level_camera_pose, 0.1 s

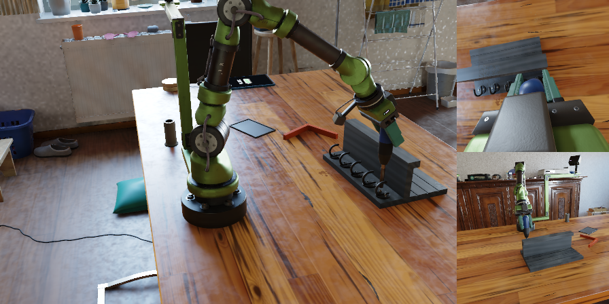R 388 506 1097, 51 85 15, 31 -1 -95, 40. Camera 1447, -2 44 90, 100 4 0
R597627524551585515531499405040

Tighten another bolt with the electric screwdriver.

R597626524551585515531498405000
